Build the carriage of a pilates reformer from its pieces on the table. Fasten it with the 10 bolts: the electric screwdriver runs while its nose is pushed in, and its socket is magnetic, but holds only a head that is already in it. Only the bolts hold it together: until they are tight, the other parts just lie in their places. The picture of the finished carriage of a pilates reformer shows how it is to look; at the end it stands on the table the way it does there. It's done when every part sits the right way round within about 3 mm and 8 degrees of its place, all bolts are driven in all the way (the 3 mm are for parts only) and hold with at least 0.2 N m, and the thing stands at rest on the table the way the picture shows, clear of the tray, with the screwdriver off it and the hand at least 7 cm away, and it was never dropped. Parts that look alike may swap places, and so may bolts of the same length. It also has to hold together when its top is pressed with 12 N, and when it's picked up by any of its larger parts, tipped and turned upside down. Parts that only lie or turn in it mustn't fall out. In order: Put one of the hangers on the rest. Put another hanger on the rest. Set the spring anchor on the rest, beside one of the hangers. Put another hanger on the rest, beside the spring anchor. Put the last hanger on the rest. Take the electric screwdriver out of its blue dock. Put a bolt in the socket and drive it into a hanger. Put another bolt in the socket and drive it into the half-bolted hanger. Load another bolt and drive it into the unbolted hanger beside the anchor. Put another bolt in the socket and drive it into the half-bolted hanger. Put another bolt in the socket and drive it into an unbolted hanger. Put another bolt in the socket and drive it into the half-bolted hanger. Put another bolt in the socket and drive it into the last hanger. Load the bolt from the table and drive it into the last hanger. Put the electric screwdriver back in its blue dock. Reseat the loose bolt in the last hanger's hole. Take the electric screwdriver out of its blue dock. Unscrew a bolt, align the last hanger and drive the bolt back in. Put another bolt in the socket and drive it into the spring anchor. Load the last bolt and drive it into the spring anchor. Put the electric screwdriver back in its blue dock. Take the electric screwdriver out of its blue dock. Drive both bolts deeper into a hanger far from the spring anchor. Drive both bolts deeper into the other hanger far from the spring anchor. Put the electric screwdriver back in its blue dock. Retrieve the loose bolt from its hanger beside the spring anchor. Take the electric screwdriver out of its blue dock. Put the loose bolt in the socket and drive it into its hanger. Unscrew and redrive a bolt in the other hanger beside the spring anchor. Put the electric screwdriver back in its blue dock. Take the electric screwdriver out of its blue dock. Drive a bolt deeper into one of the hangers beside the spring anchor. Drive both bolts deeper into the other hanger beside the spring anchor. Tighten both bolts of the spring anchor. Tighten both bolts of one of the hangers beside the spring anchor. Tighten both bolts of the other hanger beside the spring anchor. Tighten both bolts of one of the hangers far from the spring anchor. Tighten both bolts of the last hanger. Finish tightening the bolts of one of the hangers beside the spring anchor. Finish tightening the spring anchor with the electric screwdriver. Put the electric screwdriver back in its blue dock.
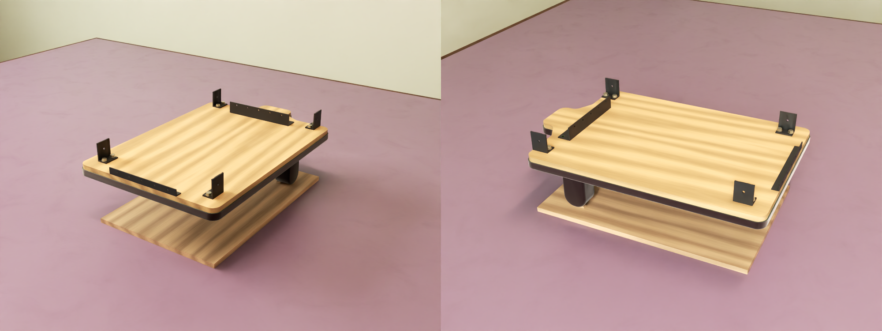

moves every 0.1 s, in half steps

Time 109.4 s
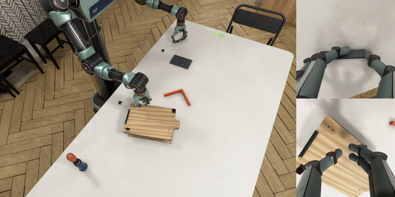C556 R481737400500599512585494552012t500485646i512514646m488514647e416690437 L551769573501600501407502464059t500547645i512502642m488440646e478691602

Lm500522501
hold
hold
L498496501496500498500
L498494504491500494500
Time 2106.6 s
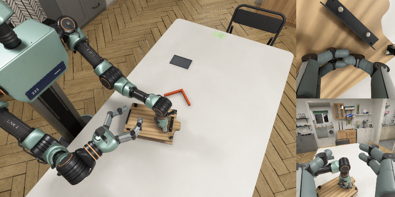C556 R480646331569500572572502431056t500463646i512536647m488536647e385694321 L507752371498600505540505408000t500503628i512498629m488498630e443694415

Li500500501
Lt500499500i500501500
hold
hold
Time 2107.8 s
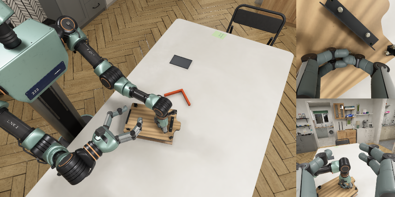C556 R480646331569500572572502431056t500463646i512536647m488536647e385694321 L507752371498600505540505408000t500503628i512497630m488497630e443694415

L496500501
hold
hold
Lt500501500
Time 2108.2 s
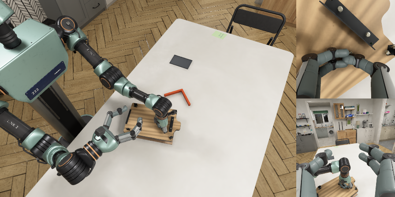C556 R480646331569500572572502431056t500463646i512536647m488536647e385694322 L507752371498600505540505408000t500503628i512498630m488498630e443694415

hold
hold
Lt500499500
hold
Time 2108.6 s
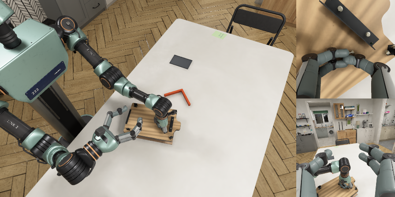C556 R480646331569500572572502431056t500463646i512536647m488536647e385694321 L507752371498600505540505408000t500503628i512498630m488498630e443694415

L497496502
L497490502
L497486502t500501500i500499500
L497482502t500501501m500499500
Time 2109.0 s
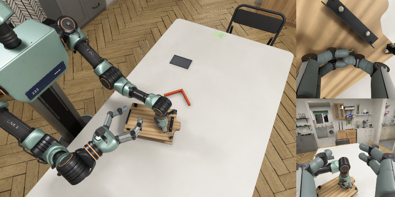C556 R480646331569500572572502431056t500463646i512536647m488536647e385694321 L507751371497600505540505408000t500503628i512498630m488498630e443695415

L497498502
L498502501t500499500i500501500m500500499
Li500501500
Lm500501500
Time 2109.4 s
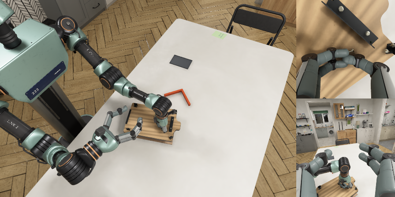C556 R480646331569500572572502431056t500463646i512536647m488536647e385694321 L507751371497600505540505408000t500504628i512497630m488497630e443695415

Lt500501500i500499500m500500501
hold
hold
Lt500499500i500501500m500500499
Lm500501499
hold
Lt500501500i500500499m500499500
Li500499500
hold
Lt500498499i500501499m500501499
Li500502499m500502499
hold
Lt500499500i500501500m500501500
Lt500501500
Li500500501
Lm500500501
Lt500499500i500500499m500501500
Li500500499m500501500
Lt500499500m500500499
Lm500499500
Lt500501500
Lt500500499
Lm500501500
Lt500499500i500501500
Lt500498500
Lt500499500
Lt500501500i500499500m500499500
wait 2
Lt500499499i500501499m500501499
Lt500498499i500502499m500502499
hold
Li500501500
hold
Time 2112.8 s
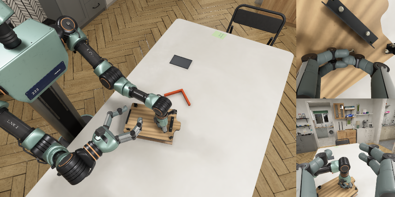C556 R480646331569500572572502431056t500463646i512536647m488536647e385694321 L507751371498600505540505408000t500504629i512497630m488497630e443695415

Lt500500501m500500501
Lm500500501
Li500500501
Lt500501500i500499501m500499500
Lt500501500
hold
Lt500499499i500500499m500501499
Li500501499
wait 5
L498496501t500498499i500501499m500502499
L498488501t500495497i500504498m500504498
L503480500t500494496i500505497m500505497
L508482497t500499498i500501498m500501498
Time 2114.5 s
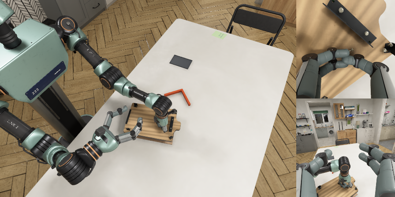C556 R480646331569500572572502431056t500463646i512536647m488536647e385694321 L507749371498600505540505408000t500501627i512499629m488499629e443694415

L510490493t500508501i500493501m500493501
L505496494t500513503i500488502m500488502
Lt500512503i500489502m500488502
L498496501
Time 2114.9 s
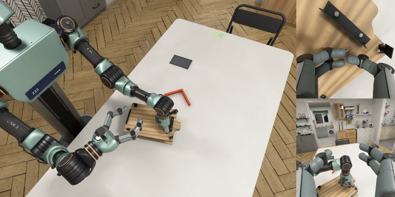C556 R480646331569500572572502431056t500463646i512536647m488536647e385694321 L509749370497600505540506408005t500511629i512490630m488490630e445691414

hold
Lm500499500
hold
hold
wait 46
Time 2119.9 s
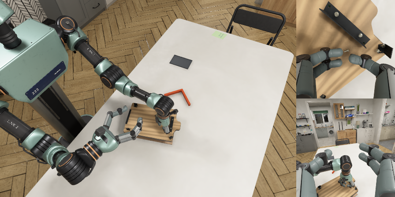C556 R480646331569500572572502431056t500463646i512536647m488536647e385694321 L509748370498600505540505408011t500515629i512487630m488486630e445691414

L497500502500508500500
L497502502499516498500
L497504502499526498500
L495504504499530498500
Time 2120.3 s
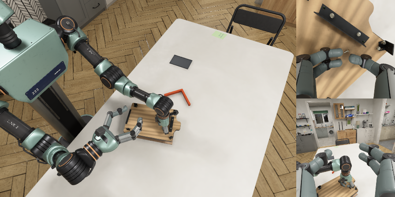C556 R480646331569500572572502431056t500463646i512536647m488536647e385694321 L509749370499600505528505404011t500515629i512487630m488486630e444692414

L495506504500524500500
L494508502500512500500
L497506500
L497506502
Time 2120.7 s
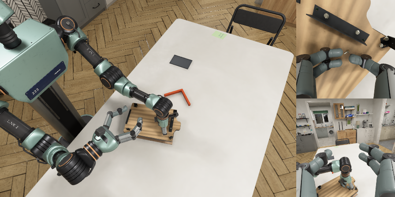C556 R480646331569500572572502431056t500463646i512536647m488536647e385694321 L509751370499600505520505402011t500515629i512487630m488486630e444693415

hold
hold
L498496501
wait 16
L497502502
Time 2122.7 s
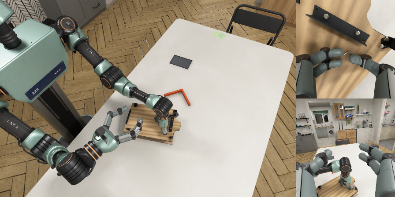C556 R480646331569500572572502431056t500463646i512536647m488536647e385694321 L509751370499600505520505402011t500515629i512487630m488486630e444693415

L497504502
hold
hold
hold
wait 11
